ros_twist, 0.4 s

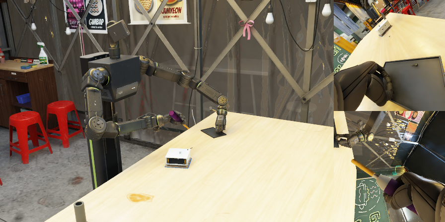R 521 -16 186, 92 13 -36, 16 73 66, 0, tips 13 37 101, 18 41 104, 5 37 101, -10 40 102, -23 39 90. L 546 339 0, -1 0 -100, -28 96 0, 0, tips 15 -34 90, 17 -45 91, 6 -37 54, -8 -35 49, -18 -34 44. Base. Camera 1445 -1531 837, -54 78 -31, 83 55 -5

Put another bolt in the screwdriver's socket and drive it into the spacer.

right_twist: {linear: {x: 0.000, y: 0.000, z: 0.000}, angular: {x: 0.00, y: 0.00, z: 0.00}}
right_gripper: {position: 0.000}
right_thumb: {thumb_x: 0.000, thumb_y: 0.000, thumb_z: 0.000}
right_index: {index_x: 0.000, index_y: -0.003, index_z: -0.003}
right_middle: {middle_x: 0.000, middle_y: 0.000, middle_z: 0.000}
right_ring: {ring_x: 0.000, ring_y: 0.000, ring_z: 0.000}
right_little: {little_x: 0.000, little_y: 0.000, little_z: 0.000}
left_twist: {linear: {x: 0.000, y: 0.000, z: 0.000}, angular: {x: 0.00, y: 0.00, z: 0.00}}
left_gripper: {position: 0.000}
left_thumb: {thumb_x: 0.000, thumb_y: 0.012, thumb_z: 0.000}
left_index: {index_x: 0.000, index_y: -0.012, index_z: 0.000}
left_middle: {middle_x: 0.000, middle_y: 0.000, middle_z: 0.000}
left_ring: {ring_x: 0.000, ring_y: 0.000, ring_z: 0.000}
left_little: {little_x: 0.000, little_y: 0.000, little_z: 0.000}
cmd_vel: {linear: {x: 0.000, y: 0.000}, angular: {z: 0.000}}
